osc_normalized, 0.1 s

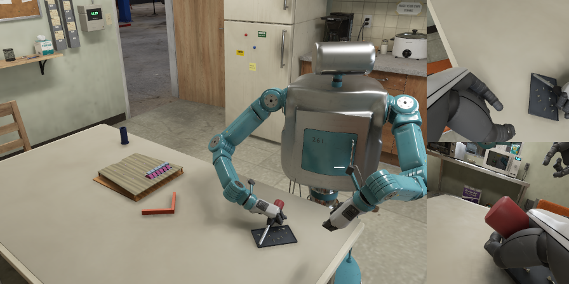R 365 -138 11, -30 43 -85, 43 86 28, 0, tips 34 65 101, 20 39 67, 6 38 66. L 510 35 178, -66 -34 -68, -74 44 50, 14, tips 15 -26 124, 15 -68 125, 7 -44 74. Base. Camera 1509 24 899, -85 -32 -43, -34 94 -3

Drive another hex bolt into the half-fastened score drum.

[-0.004, 0.000, 0.004, 0.000, 0.000, 0.000, 1.00, 0.000, 0.000, 0.000, 0.000, 0.000, 0.000, 0.000, 0.000, 0.000, 0.000, 0.000, 0.000, 0.000, 0.000, 0.000, 0.70, 0.000, 0.000, 0.000, 0.000, 0.000, 0.000, 0.000, 0.000, 0.000, 0.000, 0.000, 0.000]
